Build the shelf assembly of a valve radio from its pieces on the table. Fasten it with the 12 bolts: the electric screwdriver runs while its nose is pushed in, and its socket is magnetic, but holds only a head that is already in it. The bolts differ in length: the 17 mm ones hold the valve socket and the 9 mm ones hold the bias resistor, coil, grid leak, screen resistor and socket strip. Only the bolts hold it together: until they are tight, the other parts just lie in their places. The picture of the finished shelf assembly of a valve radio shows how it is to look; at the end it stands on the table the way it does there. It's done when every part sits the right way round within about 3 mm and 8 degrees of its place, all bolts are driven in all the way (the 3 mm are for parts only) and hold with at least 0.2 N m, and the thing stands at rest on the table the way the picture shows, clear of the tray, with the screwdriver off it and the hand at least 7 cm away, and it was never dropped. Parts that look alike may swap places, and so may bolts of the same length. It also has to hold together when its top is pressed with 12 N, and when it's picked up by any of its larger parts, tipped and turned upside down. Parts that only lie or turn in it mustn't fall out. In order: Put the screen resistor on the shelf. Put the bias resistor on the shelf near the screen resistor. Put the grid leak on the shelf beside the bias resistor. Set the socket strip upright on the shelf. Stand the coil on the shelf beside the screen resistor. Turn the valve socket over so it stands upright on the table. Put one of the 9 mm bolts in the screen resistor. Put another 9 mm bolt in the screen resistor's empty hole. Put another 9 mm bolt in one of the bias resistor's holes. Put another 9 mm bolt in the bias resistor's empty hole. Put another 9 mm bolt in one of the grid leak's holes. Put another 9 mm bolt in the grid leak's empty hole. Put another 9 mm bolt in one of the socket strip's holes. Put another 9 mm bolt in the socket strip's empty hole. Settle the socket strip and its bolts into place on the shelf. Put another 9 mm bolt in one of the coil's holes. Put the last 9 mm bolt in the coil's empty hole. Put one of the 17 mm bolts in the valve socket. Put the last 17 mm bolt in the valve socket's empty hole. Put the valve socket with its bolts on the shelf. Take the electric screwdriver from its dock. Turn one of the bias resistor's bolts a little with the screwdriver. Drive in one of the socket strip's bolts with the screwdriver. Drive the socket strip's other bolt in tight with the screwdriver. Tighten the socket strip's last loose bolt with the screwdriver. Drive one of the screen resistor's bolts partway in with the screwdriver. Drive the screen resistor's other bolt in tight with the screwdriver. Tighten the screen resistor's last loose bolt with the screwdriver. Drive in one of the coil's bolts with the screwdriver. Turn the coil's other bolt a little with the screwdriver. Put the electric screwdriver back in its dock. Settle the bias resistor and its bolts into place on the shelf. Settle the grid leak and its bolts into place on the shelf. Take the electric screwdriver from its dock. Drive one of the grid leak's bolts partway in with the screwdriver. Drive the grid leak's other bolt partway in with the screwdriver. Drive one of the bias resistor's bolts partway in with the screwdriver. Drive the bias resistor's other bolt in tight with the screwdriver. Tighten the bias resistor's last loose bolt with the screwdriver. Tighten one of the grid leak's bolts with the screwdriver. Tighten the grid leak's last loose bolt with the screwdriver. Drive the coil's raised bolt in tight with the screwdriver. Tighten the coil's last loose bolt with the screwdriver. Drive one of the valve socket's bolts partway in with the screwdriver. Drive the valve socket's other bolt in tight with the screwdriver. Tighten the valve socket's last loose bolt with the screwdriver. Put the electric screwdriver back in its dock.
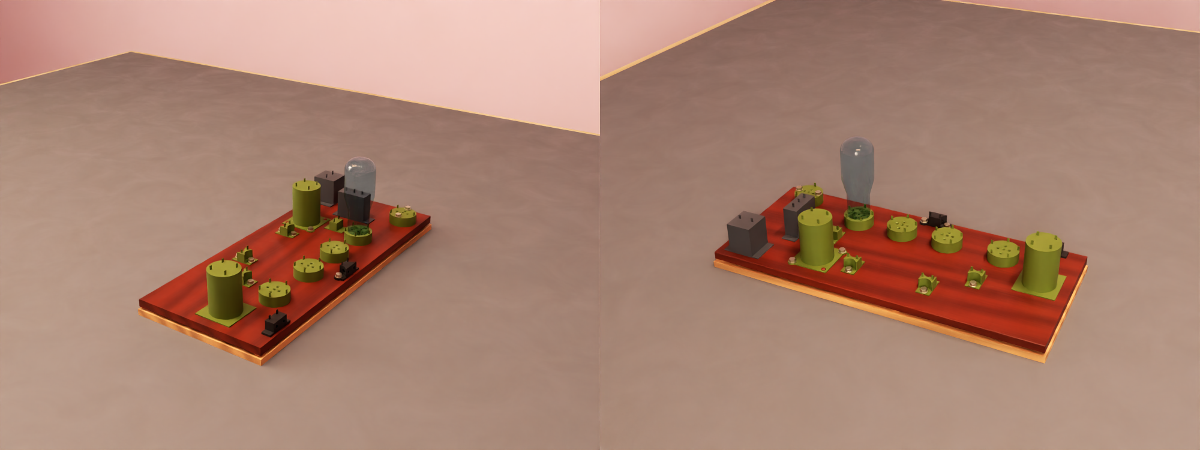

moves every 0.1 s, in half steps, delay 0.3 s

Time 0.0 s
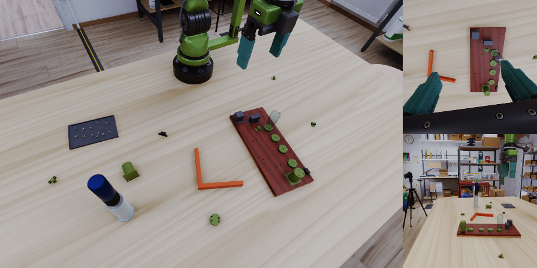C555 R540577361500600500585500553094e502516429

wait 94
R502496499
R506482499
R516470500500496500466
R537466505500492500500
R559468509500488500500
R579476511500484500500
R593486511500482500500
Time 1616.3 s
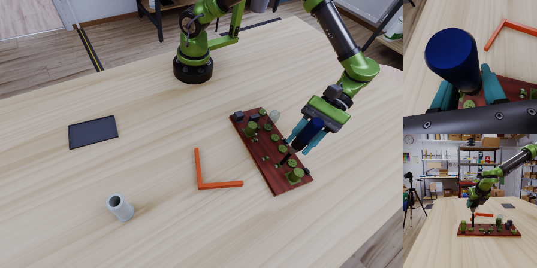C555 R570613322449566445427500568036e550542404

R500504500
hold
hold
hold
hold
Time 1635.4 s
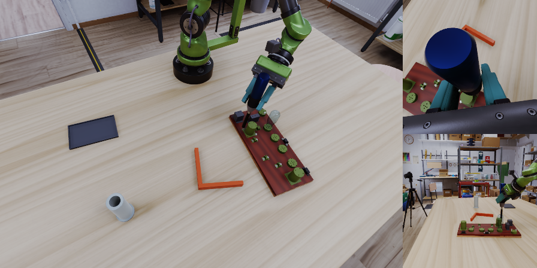C555 R543610353456565438418500558036e523520424

R500502500
R501502502
hold
R501504502
hold
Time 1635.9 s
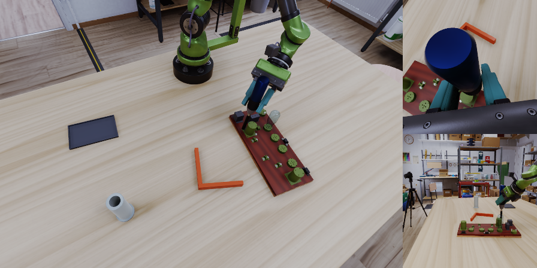C555 R543612353456565438418500558036e524520424

hold
R500504500
R500506500
hold
hold
hold
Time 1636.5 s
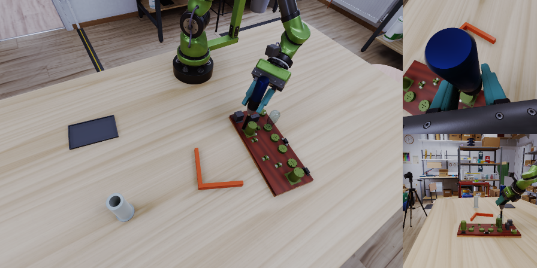C555 R544612353456565438418500558036e525521424

hold
hold
hold
R498500501
R498498501
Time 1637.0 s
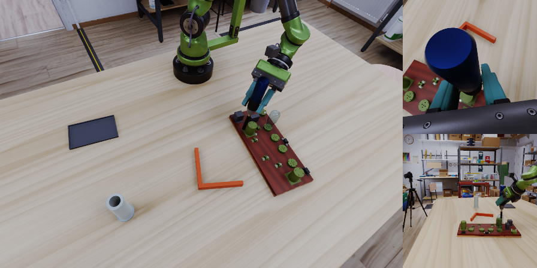C555 R544613353456565438418500558036e525521424

hold
hold
R498498501
hold
hold
hold
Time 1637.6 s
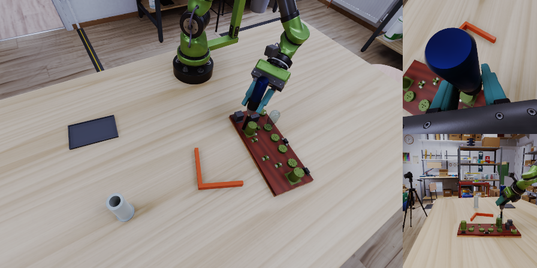C555 R543613353457565438418500558036e525521424

R500500500
R500502500
R500502500
hold
hold
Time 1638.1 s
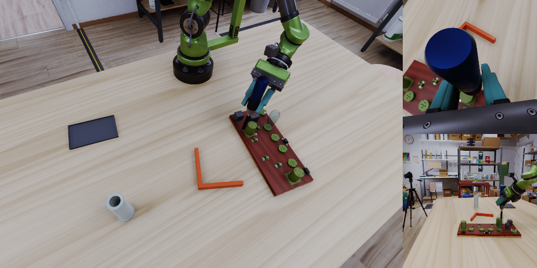C555 R543613353457565438418500558036e525521424

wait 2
Re495500487
hold
R497504499
R497506499
R497508499
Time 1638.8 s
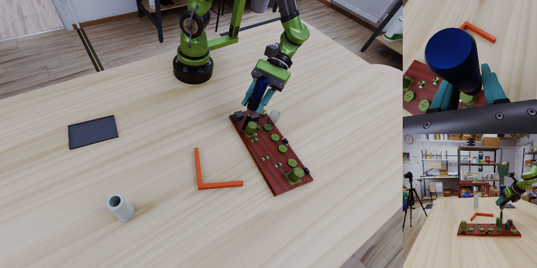C555 R544613353457565438418500557036e524521423

hold
R498506501
R498506501
hold
hold
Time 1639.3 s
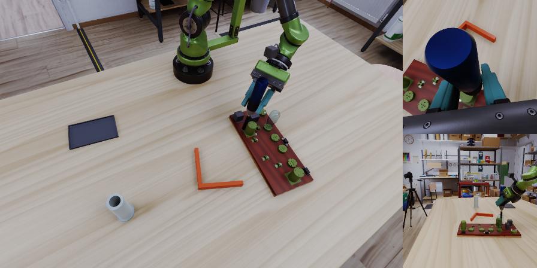C555 R543613353457566438418500558036e524521422

hold
hold
hold
hold
hold
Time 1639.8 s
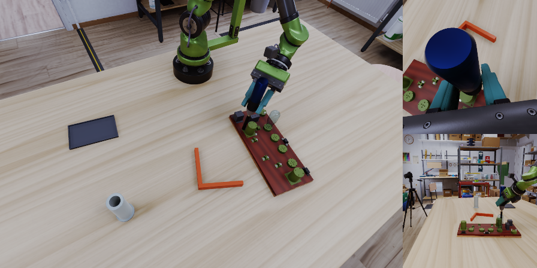C555 R543614353457565438418500558036e524521422

hold
hold
hold
hold
hold
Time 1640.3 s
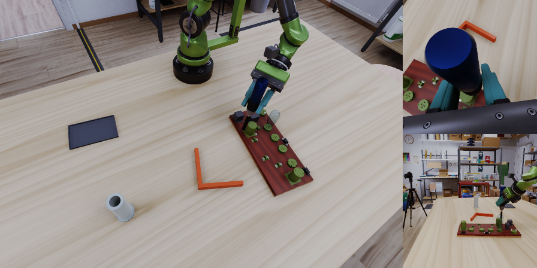C555 R543614353457565438418501558036e524521422

R497500499
R497498499
R497498499
hold
hold
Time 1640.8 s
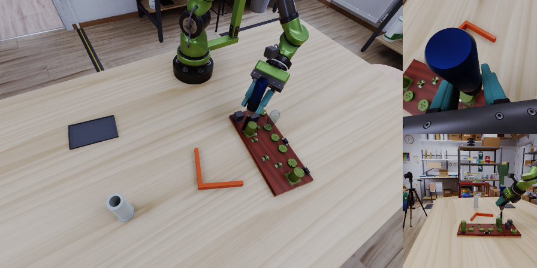C555 R543613353457565438418500557036e524521422

hold
hold
hold
Re498500492
hold
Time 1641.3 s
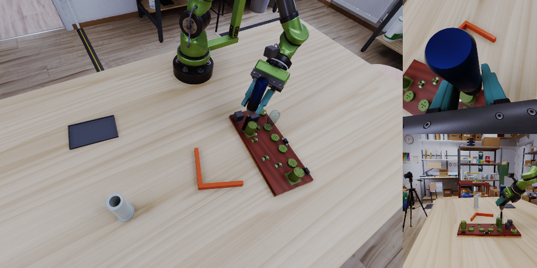C555 R543613353457566438418501558036e524521422

R500502500
R502506499
R500508500
R500508500
R500508500
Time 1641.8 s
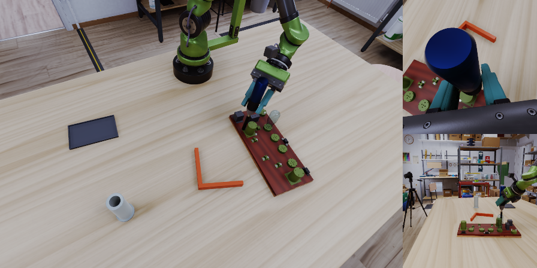C555 R543613353457566438418500558036e523521421

hold
hold
hold
hold
R500506500
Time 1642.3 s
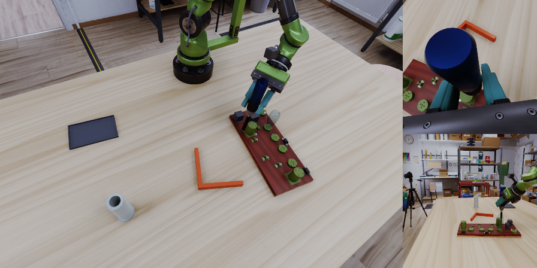C555 R544614353456565438418500558036e524521421

hold
hold
hold
R500506500
hold
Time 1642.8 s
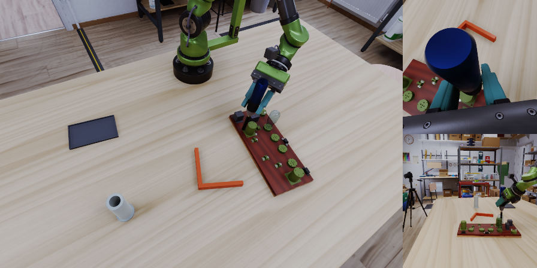C555 R544614353456565438418500558036e524521421

hold
R500506500
hold
hold
R500506500
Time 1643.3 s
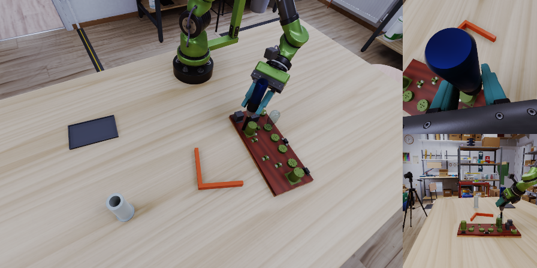C555 R544614353456565438418500558036e525521421

hold
hold
hold
hold
hold
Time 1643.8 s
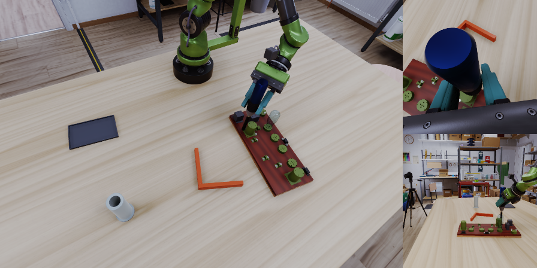C555 R544615353456565438418500558036e525521421

hold
hold
hold
hold
hold
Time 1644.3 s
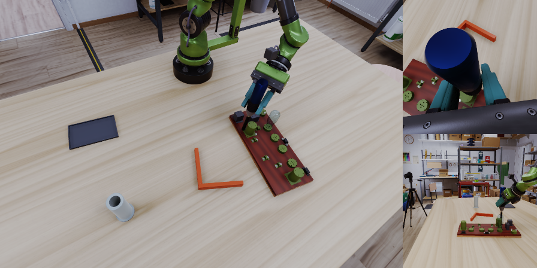C555 R544615353456565438418500558036e525521421

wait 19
R500504500
R500490500
R499472498
R493454488500494500500
R492440477500488500500
R511440474
R537450475
R550478479500496500500
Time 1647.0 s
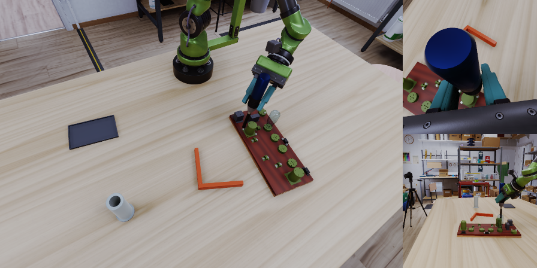C555 R543607352458566437417500555036e521519422

R551506481500490500500
R534526488497490499500
R517532498499492498500
R505526502500494500500
R499518503
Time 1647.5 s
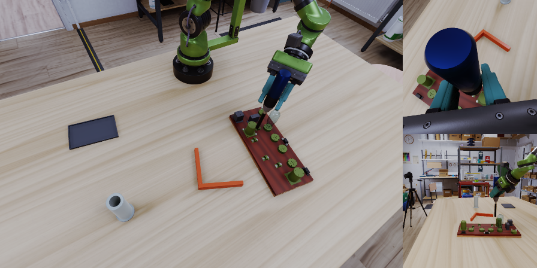C555 R552602346462566435413500550036e521520422

R498510501
R500502500
hold
hold
hold
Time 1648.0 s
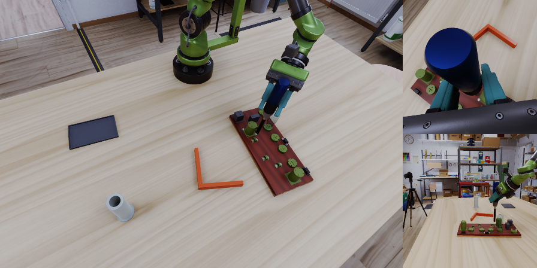C555 R553607346465565433412500547036e524521420

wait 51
R501500502
R502504508
R505510513
R506514515
R505518513
R504518507
R501514502
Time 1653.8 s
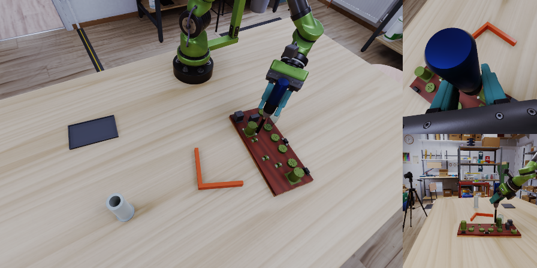C555 R554609347465565433412500547036e525521420

R500508500
R500506500
R500504500
R500504500
hold
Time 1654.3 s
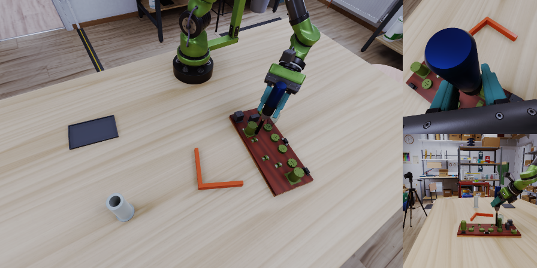C555 R555613349465565433412500547036e527522420

R500504500
hold
hold
hold
hold
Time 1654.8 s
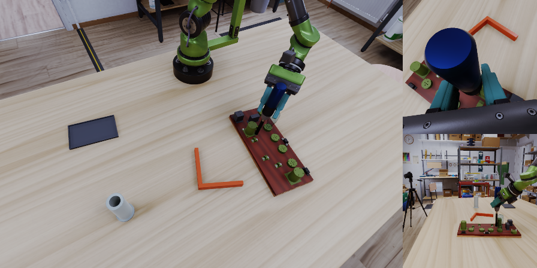C555 R555613349464565433412500547036e528523419

hold
hold
hold
R498500501
hold
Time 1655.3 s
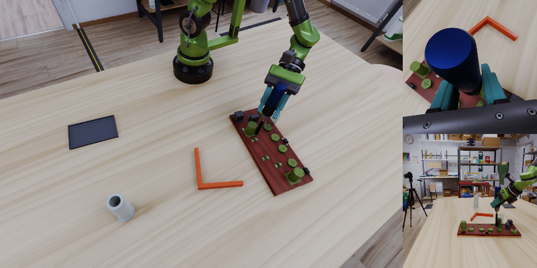C555 R555613349464565433412500547036e528523419

R500500500
hold
R502498499
hold
R501498502
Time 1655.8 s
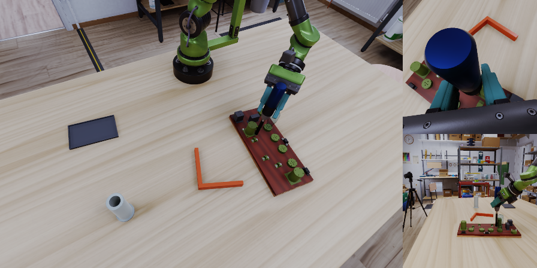C555 R555613349465565433412500547036e528522419

hold
R499500503
hold
R498500501
hold
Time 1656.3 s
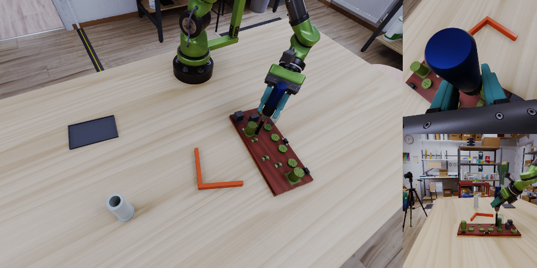C555 R555613349464565433412500547036e528522419

R499500498
hold
R500500500
R501502502
R501504502
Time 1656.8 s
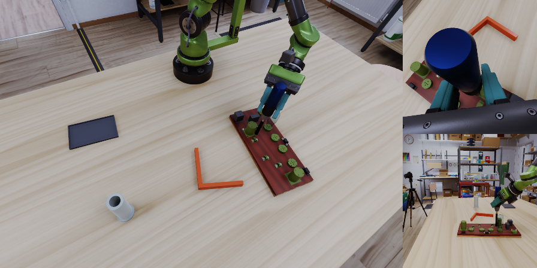C555 R555613349465566433412500547036e528522419

hold
R500504500
hold
hold
hold
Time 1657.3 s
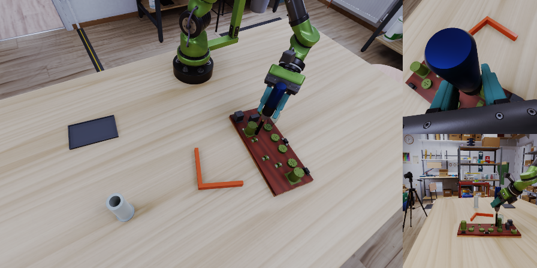C555 R555613349464565433412500547036e528523419

hold
R500504500
R500506500
R500508500
R500508500
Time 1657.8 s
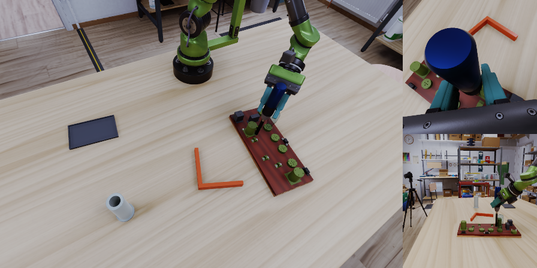C555 R555613349464565433412500547036e528523419

R500508500
R500508500
hold
R498506501
hold
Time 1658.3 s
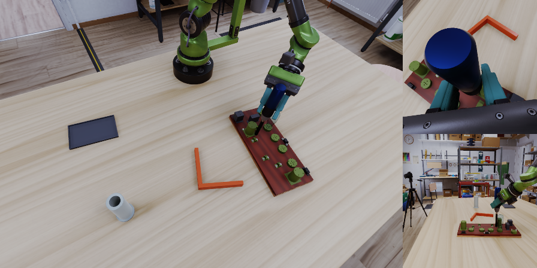C555 R555614349464565433412500547036e528523419

hold
R500506500
hold
hold
hold
